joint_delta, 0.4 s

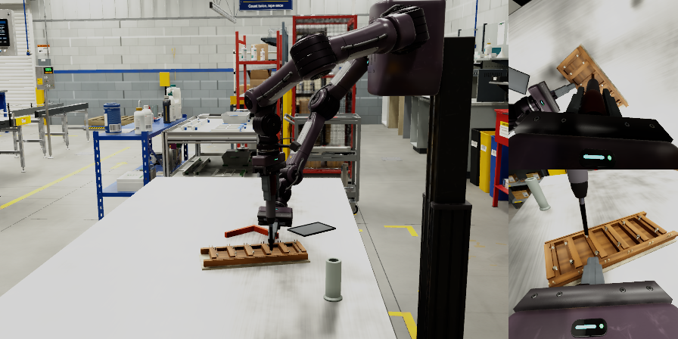R joints 42 9 -114 39 8 33 -130, 437 73 801, 8 85 -51, 100 -9 1, 0. L joints 75 36 -104 93 -71 -12 -63, 432 165 964, -6 3 -100, 50 87 0, 34. Torso joints 927. Base. Camera 343 1708 1336, 9 -98 -19, -100 -9 -1

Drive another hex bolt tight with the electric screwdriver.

R499496498493495498501501 L494499496493509496494466 B500500500
